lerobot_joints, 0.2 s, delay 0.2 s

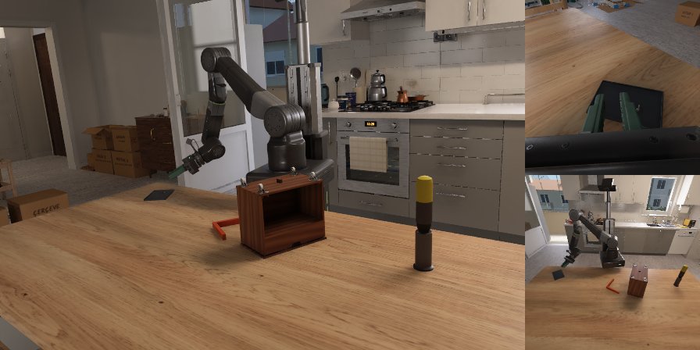R joints 107 62 94 107 55 24, 94 -536 88, 61 -66 -44, -73 -68 2, 20. Torso joints 495. Base. Camera 1569 683 503, -86 -45 -23, -45 89 -7
{"j1.pos": 107.0, "j2.pos": 62.0, "j3.pos": 94.2, "j4.pos": 107.1, "j5.pos": 55.0, "j6.pos": 24.1, "grip.pos": 18, "t1.pos": 495.0, "forward.pos": 0.0, "left.pos": 0.0, "turn_left.pos": 0.0}

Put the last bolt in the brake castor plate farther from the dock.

{"j1.pos": 106.3, "j2.pos": 68.3, "j3.pos": 94.2, "j4.pos": 129.2, "j5.pos": 54.5, "j6.pos": 14.5, "grip.pos": 18, "t1.pos": 495.0, "forward.pos": -0.1, "left.pos": -0.2, "turn_left.pos": 0.0}
